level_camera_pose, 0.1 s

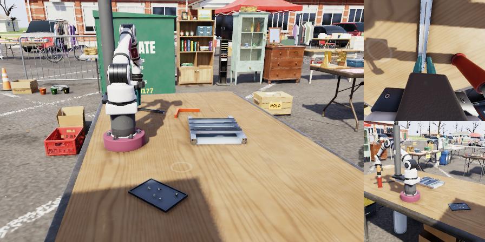R -257 413 1545, -1 100 0, -40 0 -92, 11. Camera 455, 0 32 95, 100 0 0
R436603636499600500460500408011

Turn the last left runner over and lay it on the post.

R441604633500600499460499408011
